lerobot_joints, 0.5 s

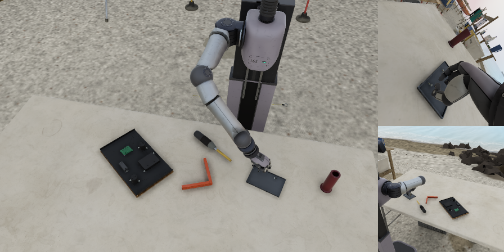R joints 86 16 54 79 127 20 133, 479 75 32, -1 0 -100, 16 99 0, 2, tips 15 28 91, 15 50 92, 5 36 62, -8 34 56. Torso joints 809. Base. Camera 1225 -64 1125, -64 -15 -76, -21 98 -1
{"j1.pos": 85.8, "j2.pos": 16.4, "j3.pos": 53.9, "j4.pos": 78.7, "j5.pos": 126.9, "j6.pos": 20.2, "j7.pos": 133.4, "grip.pos": 3, "thumb_x.pos": 14.9, "thumb_y.pos": 28.3, "thumb_z.pos": 90.6, "index_x.pos": 15.1, "index_y.pos": 50.2, "index_z.pos": 91.7, "middle_x.pos": 5.5, "middle_y.pos": 36.5, "middle_z.pos": 62.4, "ring_x.pos": -8.2, "ring_y.pos": 34.1, "ring_z.pos": 55.8, "t1.pos": 809.4, "forward.pos": 0.0, "left.pos": 0.0, "turn_left.pos": 0.0}

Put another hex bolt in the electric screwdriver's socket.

{"j1.pos": 81.6, "j2.pos": 15.2, "j3.pos": 54.1, "j4.pos": 75.1, "j5.pos": 126.6, "j6.pos": 18.7, "j7.pos": 132.1, "grip.pos": 3, "thumb_x.pos": 14.9, "thumb_y.pos": 28.1, "thumb_z.pos": 90.6, "index_x.pos": 15.0, "index_y.pos": 50.3, "index_z.pos": 91.8, "middle_x.pos": 5.4, "middle_y.pos": 36.6, "middle_z.pos": 61.7, "ring_x.pos": -8.2, "ring_y.pos": 34.0, "ring_z.pos": 55.9, "t1.pos": 809.4, "forward.pos": 0.0, "left.pos": -0.1, "turn_left.pos": 0.0}
